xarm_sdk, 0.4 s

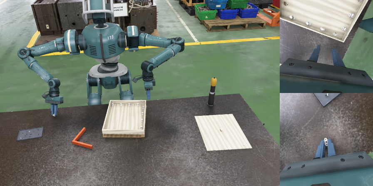R 345 -360 23, 39 -12 -91, -28 -96 0, 10. L 399 281 151, 0 1 -100, -100 0 0, 39. Base. Camera 1710 175 1035, -84 3 -55, 7 100 -4
right.set_servo_cartesian([344.6, -360.1, 22.9, 179.9, -24.3, -16.5])
right.set_gripper_position(74)
left.set_servo_cartesian([399.0, 281.2, 151.0, 179.9, 0.3, -89.8])
left.set_gripper_position(300)
base.move(0.0, 0.0, 0.0)

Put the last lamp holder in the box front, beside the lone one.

right.set_servo_cartesian([345.2, -360.9, 18.9, 179.8, -24.3, -16.5])
right.set_gripper_position(1)
left.set_servo_cartesian([398.9, 281.0, 151.1, 179.9, 0.3, -89.8])
